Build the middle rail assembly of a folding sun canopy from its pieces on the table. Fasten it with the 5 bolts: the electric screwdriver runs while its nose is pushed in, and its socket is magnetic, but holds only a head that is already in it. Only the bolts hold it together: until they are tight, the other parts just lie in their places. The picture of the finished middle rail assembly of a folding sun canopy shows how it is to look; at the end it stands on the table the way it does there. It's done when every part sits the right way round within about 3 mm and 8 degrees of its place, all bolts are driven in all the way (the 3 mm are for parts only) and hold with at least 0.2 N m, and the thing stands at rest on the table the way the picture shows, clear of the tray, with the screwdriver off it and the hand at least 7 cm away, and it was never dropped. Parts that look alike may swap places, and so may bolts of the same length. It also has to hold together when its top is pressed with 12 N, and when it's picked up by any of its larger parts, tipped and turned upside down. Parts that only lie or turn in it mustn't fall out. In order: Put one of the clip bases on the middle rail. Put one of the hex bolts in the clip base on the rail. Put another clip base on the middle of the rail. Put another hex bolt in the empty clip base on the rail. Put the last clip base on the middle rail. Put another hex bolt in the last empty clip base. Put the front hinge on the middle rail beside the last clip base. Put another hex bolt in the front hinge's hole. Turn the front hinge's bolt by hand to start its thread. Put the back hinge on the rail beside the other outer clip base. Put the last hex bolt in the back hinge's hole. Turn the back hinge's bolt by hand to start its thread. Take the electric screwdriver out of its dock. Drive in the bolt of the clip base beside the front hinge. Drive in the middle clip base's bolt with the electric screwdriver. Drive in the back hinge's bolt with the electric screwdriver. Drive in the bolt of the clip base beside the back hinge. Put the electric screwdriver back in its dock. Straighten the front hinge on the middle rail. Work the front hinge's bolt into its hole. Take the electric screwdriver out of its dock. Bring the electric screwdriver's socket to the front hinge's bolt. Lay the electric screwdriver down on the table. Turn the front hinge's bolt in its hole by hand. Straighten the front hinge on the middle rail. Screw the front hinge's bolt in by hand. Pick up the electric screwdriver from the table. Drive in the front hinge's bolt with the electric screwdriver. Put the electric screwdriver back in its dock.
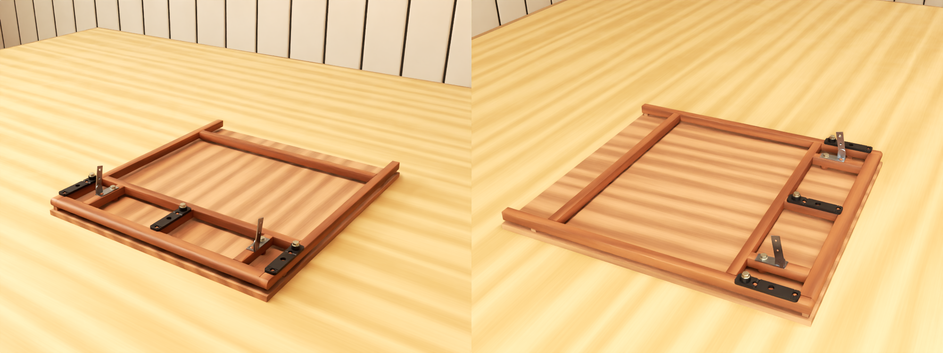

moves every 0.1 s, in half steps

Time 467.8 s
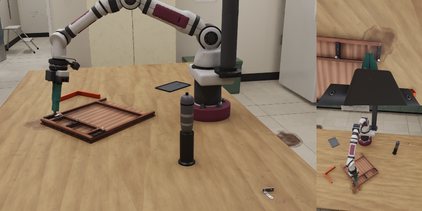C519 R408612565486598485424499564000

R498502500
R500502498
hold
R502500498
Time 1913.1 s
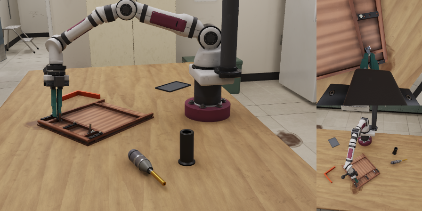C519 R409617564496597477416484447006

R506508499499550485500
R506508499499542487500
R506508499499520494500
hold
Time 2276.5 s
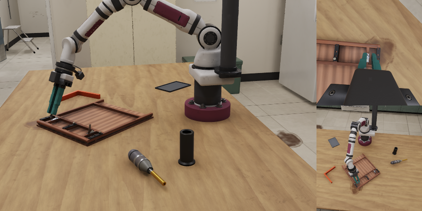C519 R405613560470589467424499565012

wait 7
R502498500
R502494502
R501490504
R503488505
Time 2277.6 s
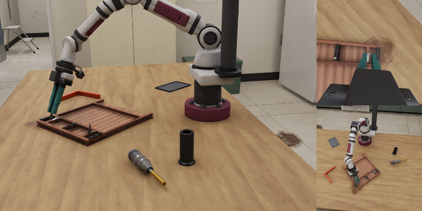C519 R406612560470589467424499565012

R505488503
R505484503
R505482505
R503482505
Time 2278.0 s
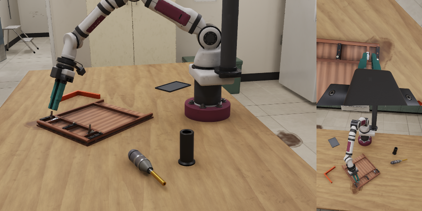C519 R407608561470589467424499565012

R502486502
R502492502
hold
hold
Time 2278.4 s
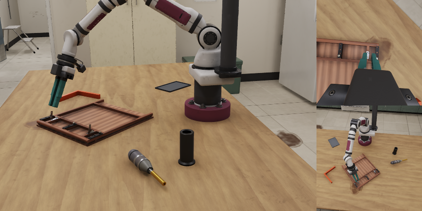C519 R407607562470589467424499565012

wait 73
R502498500500502498500
R506500501501506494500
R508502502505514489500
R508506502510524482504
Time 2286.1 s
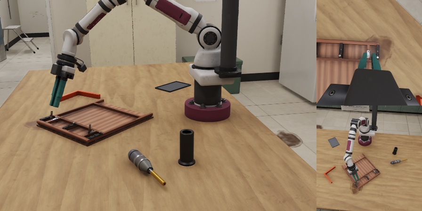C519 R408607562472591469427501569012

R510510500516534473500
R514514501520542468500
R512518503524544467500
R510520502523542472500
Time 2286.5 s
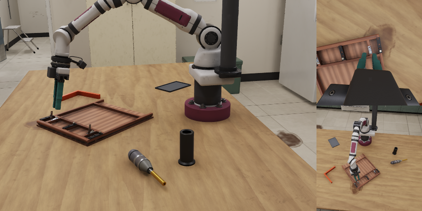C519 R410609562486598487449504586016

R506520501519534480500
R502520500513524487500
R498518500508512492500
R496514499503506497500
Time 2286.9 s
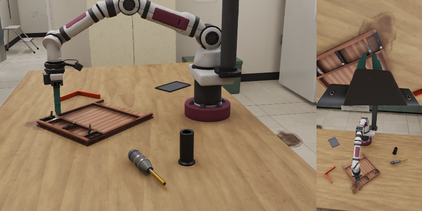C519 R411613562496600499466499594016

hold
hold
hold
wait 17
R500502500
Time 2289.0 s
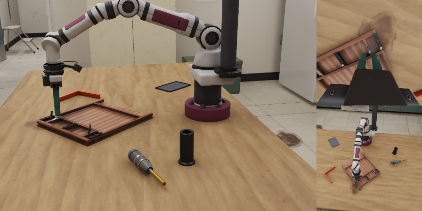C519 R410614562496600499467499594016

R498506500500498500500
R496508501500496500500
R496508501500492500500
R498508502500484500500
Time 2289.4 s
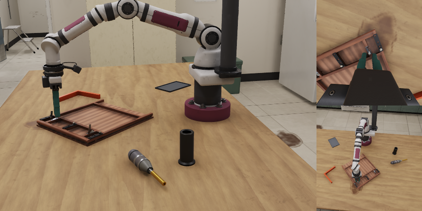C519 R410615562497600499464499593016

R500508500500474500500
R500506500502466500500
R498502502502458500500
R498500502502452500500
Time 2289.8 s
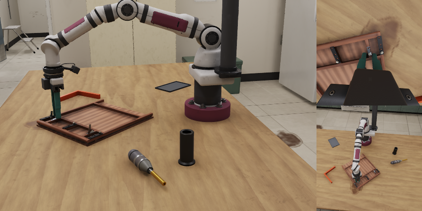C519 R410616562497600499443499582016

R500500502500458500500
R500500500500468500500
R500500500500480500500
R500500500
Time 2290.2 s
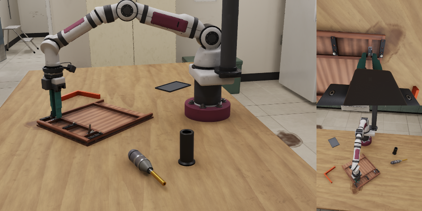C519 R409616562497600499425498566016

R500500500500498500500
hold
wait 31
R500502500
hold
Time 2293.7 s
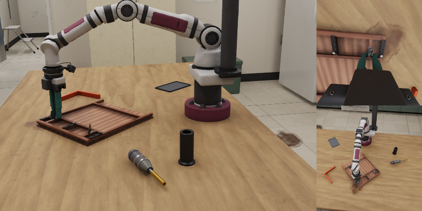C519 R409617562497600499424498565016

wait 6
R500500502500500500497
R500500502500500500509
R500500500
R500500498500500500497
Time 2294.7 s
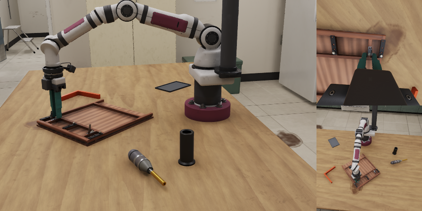C519 R409617563497600499424498565015

hold
R500500500
R500500500500500500497
hold
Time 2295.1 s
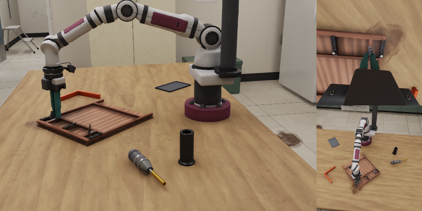C519 R409617562497600499424498565007

hold
hold
hold
R500500500500500500496
hold
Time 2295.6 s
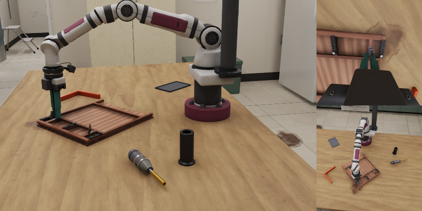C519 R409617562497600499424498565006

hold
R500500500500500500506
R500502500
R500504500
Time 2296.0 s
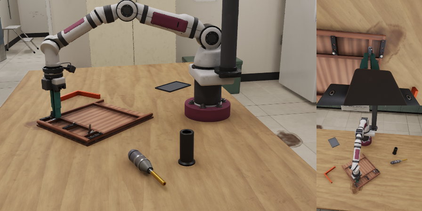C519 R409617562497600499424498565006

R500506500
R500506500500504500500
R500504500500520500500
R502504500500538500500
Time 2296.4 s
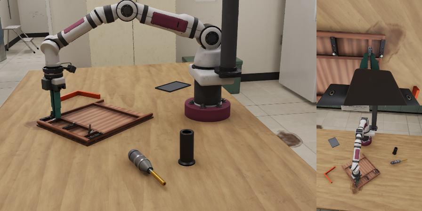C519 R409617562497600499428498570006

R502504498498548500500
R500504498498550500500
R500504498498548498500
R500504498498548498500
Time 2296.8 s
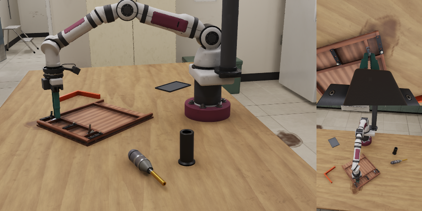C519 R410617562497600499456499590006

R500504498498548500500
R500504498498550500500
R500504498498550500500
R500504498498548500500
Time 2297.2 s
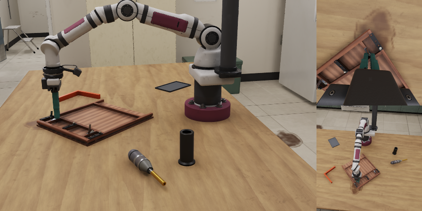C519 R410617562497600499489500599006

R500504498498548500500
R500504498498544500500
R500504500500528500500
hold
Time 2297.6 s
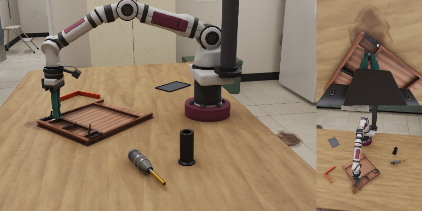C519 R410617561497600499518501598006

hold
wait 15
R500504500500500500509
hold
hold
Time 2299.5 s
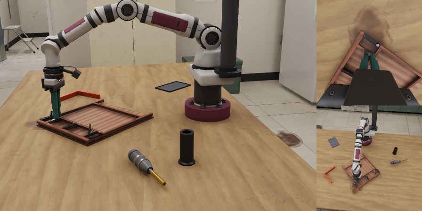C519 R410617561497600499518501598007

hold
R500502500500500500514
R500502500500500500506
R500500500500500500497
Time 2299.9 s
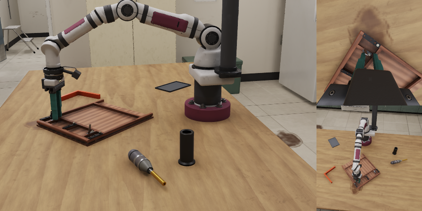C519 R410617561497600499518501598017

hold
hold
hold
hold
R500498500
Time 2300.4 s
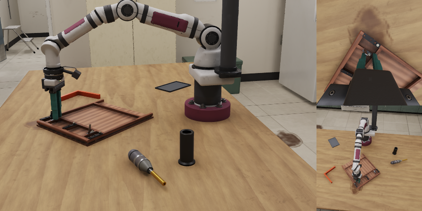C519 R410617561497600499518501598018

R500496500500498500497
R500496502500470500500
R500498502502432500500
R499500504504410501497
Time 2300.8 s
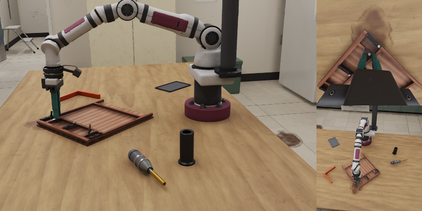C519 R410617562497600499496501600015

R499500504504404501500
R499500504502404500500
R500500502502406500500
R500502502502434500500
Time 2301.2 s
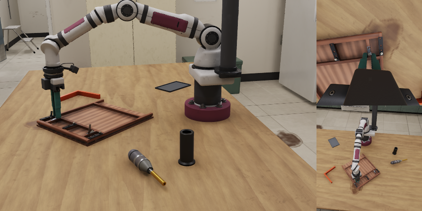C519 R410617563497600499433499575012

R500502500502470500500
R500500500500494502505
hold
hold
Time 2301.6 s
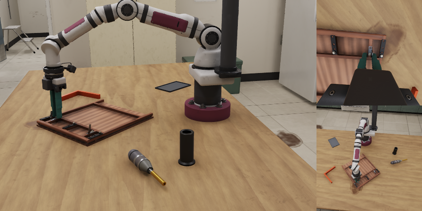C519 R410617563496600499424498565017

R498500500500500500497
hold
R500500500
R500500500500500500496
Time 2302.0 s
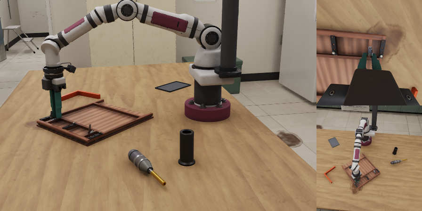C519 R409617563496600499424498565014

hold
R500500500
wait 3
R500500500500500500505
hold
hold
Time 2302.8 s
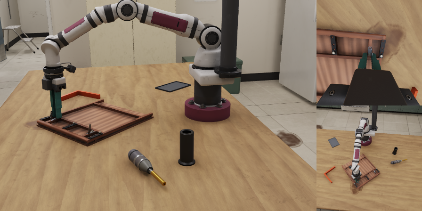C519 R409617563496600499424498565017

R500500500500500500497
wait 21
R500500500500500500497
R500500500500500500496
R500500500500500500509
hold
hold
hold
R500500500500500500497
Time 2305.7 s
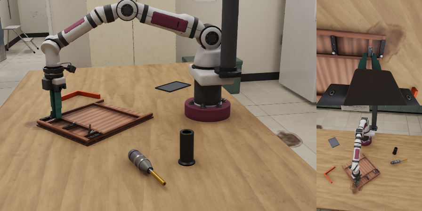C519 R409617563496600499424498565013

hold
hold
hold
R500500500500500500497
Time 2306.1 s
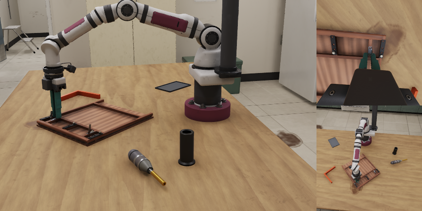C519 R409617563496600499424498565007

hold
hold
hold
hold
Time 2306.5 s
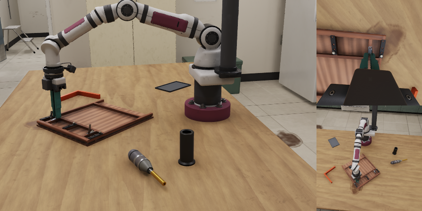C519 R409617563496600499424498565006

hold
hold
hold
hold
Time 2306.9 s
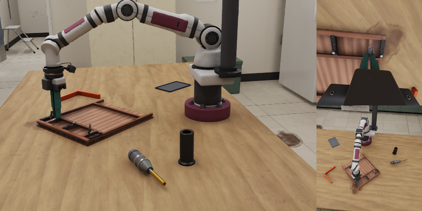C519 R409617563496600499424498565006

hold
R500502500
R500504500
R500506500500504500500
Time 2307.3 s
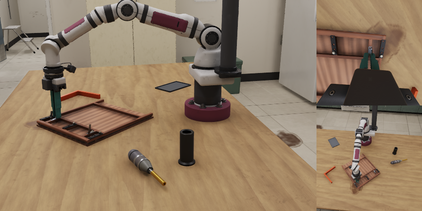C519 R409617563496600499424498565006

R500506500500520500500
R500504498500538498500
R500504498500546498500
R500504498498548500500
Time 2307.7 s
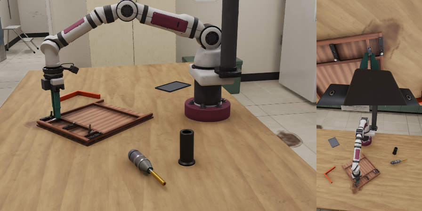C519 R410617562497600500444498583006

R500504498498550500500
R500504498498550500500
R500504498498548500500
R500504498498548500500
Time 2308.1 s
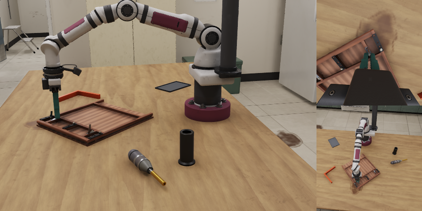C519 R410617562497600500475500597006

R500504498498550500500
R500504498498550500500
R500504498498548500500
R500504498498544500500
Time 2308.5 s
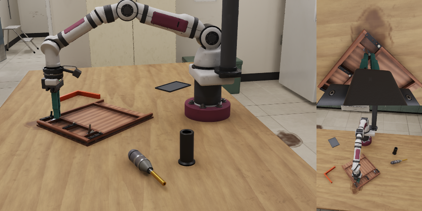C519 R410617561497600499510501600006

R500504498498530500500
hold
hold
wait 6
R500502500500500500507
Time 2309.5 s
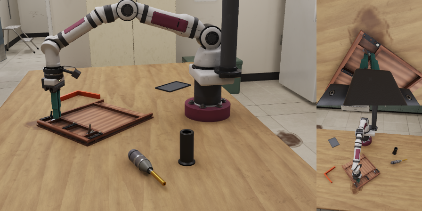C519 R410617561497600499519502598006

hold
hold
hold
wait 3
R500498500
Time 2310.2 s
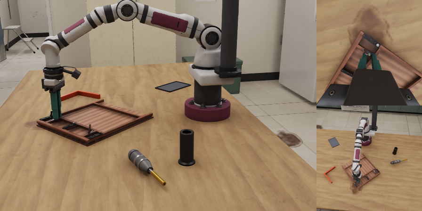C519 R410617561497600499519502598013

R500496500500488500500
R500496502502454500500
R499498504504420501500
R499500504504404501500
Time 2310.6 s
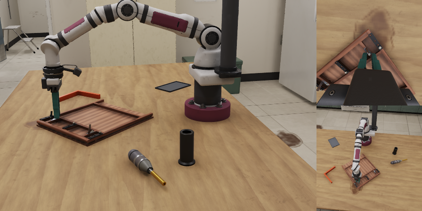C519 R410617562497600500480500598013

R499500504502404500500
R499500504502404502500
R500500502503416503500
R500500500502450500500
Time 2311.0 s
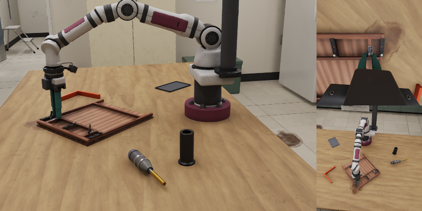C519 R410617563496600499426498568013

hold
R500500502500498500500
hold
R500500500
hold
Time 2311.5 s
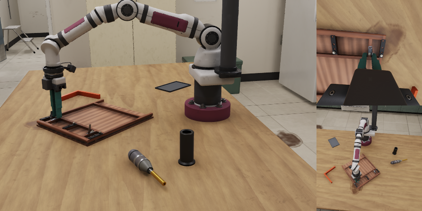C519 R410617563497600499424498565013

hold
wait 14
R498502498
hold
hold
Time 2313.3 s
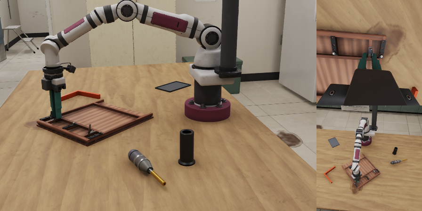C519 R409617562497600499424498565012

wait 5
R500500500500500500497
R500500500500500500509
hold
hold
R500500500500500500497
hold
hold
R500500500500500500497
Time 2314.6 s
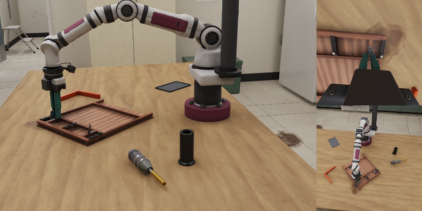C519 R409617562497600499424498565009

hold
hold
hold
hold
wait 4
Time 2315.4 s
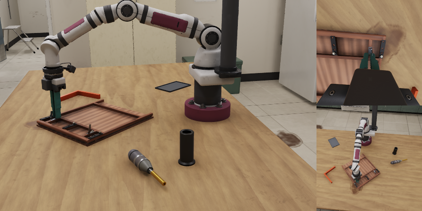C519 R409617562497600499424498565006

R500502500
hold
R500504500
hold
R500504500500512500500
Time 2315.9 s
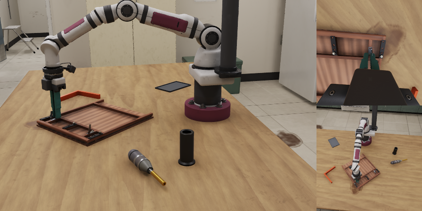C519 R409617562497600499424498565006

R500504500500530500500
R502504498498544500500
R502504498498548500500
R500504498498550500500
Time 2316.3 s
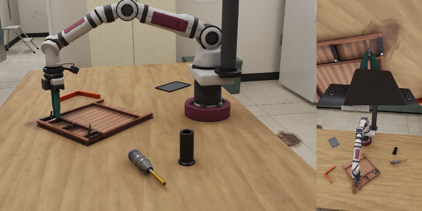C519 R409617562496600499444499583006

R500504498498548498500
R500504498498548498500
R500504498498550500500
R500504498498550500500
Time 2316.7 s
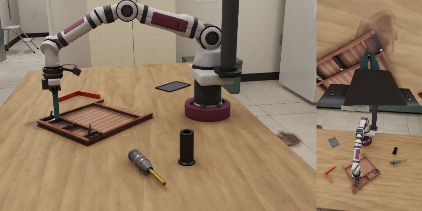C519 R410617562497600500476500597006

R500504498498548500500
R500504498498548500500
R500504498498550500500
R500504498498538500500
